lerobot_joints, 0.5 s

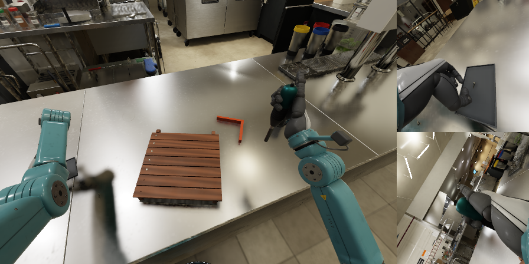R joints 7 20 -6 123 -142 10 -89, 517 -177 349, 46 79 40, 87 -50 -1, 0, tips 67 96 78, 20 30 80, 5 25 66. L joints 48 17 17 49 -33 -112 132, 452 525 34, 6 16 -99, 94 -34 0, 6, tips 17 -32 106, 18 -62 108, 6 -43 74. Torso joints 298. Base. Head 0 48. Camera 151 -3 591, 67 0 -74, 0 -100 0
{"right_j1.pos": 6.6, "right_j2.pos": 20.3, "right_j3.pos": -6.0, "right_j4.pos": 123.4, "right_j5.pos": -142.1, "right_j6.pos": 10.2, "right_j7.pos": -88.9, "right_grip.pos": 0, "right_thumb_x.pos": 66.6, "right_thumb_y.pos": 96.1, "right_thumb_z.pos": 77.8, "right_index_x.pos": 20.3, "right_index_y.pos": 29.5, "right_index_z.pos": 79.6, "right_middle_x.pos": 4.9, "right_middle_y.pos": 25.5, "right_middle_z.pos": 65.6, "left_j1.pos": 48.4, "left_j2.pos": 16.6, "left_j3.pos": 17.0, "left_j4.pos": 49.4, "left_j5.pos": -32.7, "left_j6.pos": -112.4, "left_j7.pos": 132.4, "left_grip.pos": 6, "left_thumb_x.pos": 17.4, "left_thumb_y.pos": -31.7, "left_thumb_z.pos": 106.4, "left_index_x.pos": 17.8, "left_index_y.pos": -62.3, "left_index_z.pos": 107.9, "left_middle_x.pos": 6.5, "left_middle_y.pos": -43.3, "left_middle_z.pos": 74.3, "t1.pos": 297.5, "forward.pos": 0.0, "left.pos": 0.0, "turn_left.pos": 0.0, "pan.pos": -0.1, "tilt.pos": 48.0}

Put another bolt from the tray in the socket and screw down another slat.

{"right_j1.pos": 6.6, "right_j2.pos": 20.1, "right_j3.pos": -5.8, "right_j4.pos": 123.7, "right_j5.pos": -142.3, "right_j6.pos": 10.7, "right_j7.pos": -88.9, "right_grip.pos": 0, "right_thumb_x.pos": 64.6, "right_thumb_y.pos": 96.0, "right_thumb_z.pos": 79.5, "right_index_x.pos": 20.9, "right_index_y.pos": 29.0, "right_index_z.pos": 68.7, "right_middle_x.pos": 5.5, "right_middle_y.pos": 29.1, "right_middle_z.pos": 60.1, "left_j1.pos": 48.3, "left_j2.pos": 16.6, "left_j3.pos": 17.1, "left_j4.pos": 49.7, "left_j5.pos": -32.6, "left_j6.pos": -112.5, "left_j7.pos": 132.2, "left_grip.pos": 6, "left_thumb_x.pos": 17.1, "left_thumb_y.pos": -31.7, "left_thumb_z.pos": 106.8, "left_index_x.pos": 17.3, "left_index_y.pos": -62.1, "left_index_z.pos": 107.7, "left_middle_x.pos": 6.4, "left_middle_y.pos": -43.5, "left_middle_z.pos": 73.6, "t1.pos": 297.6, "forward.pos": -0.3, "left.pos": 2.2, "turn_left.pos": 0.1, "pan.pos": -0.1, "tilt.pos": 48.0}
